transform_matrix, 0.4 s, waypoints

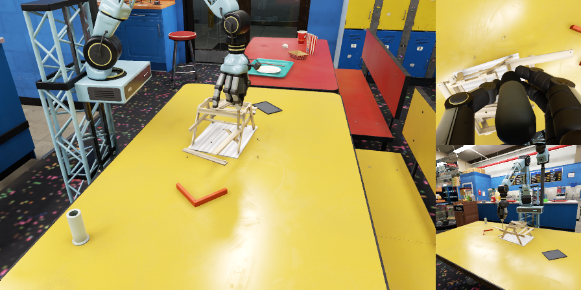R 628 -96 242, 3 -5 -100, -55 -84 2, 24, tips 0 -21 175, 30 20 177, 0 27 177, -30 95 176. Base. Camera 729 -1325 729, -13 86 -49, 99 14 -1
matrix: 0.835 -0.549 0.034 0.628 -0.547 -0.836 -0.046 -0.096 0.054 0.019 -0.998 0.242; gripper: 0.024; thumb: 0.000 -0.021 0.175; index: 0.030 0.020 0.177; middle: 0.000 0.027 0.177; ring: -0.030 0.095 0.176
base: 0.000 0.000 0.000

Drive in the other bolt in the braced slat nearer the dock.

matrix: 0.839 -0.543 0.034 0.628 -0.541 -0.840 -0.045 -0.097 0.053 0.019 -0.998 0.242; gripper: 0.009; thumb: 0.000 0.003 0.165; index: 0.030 0.001 0.169; middle: 0.000 0.005 0.170
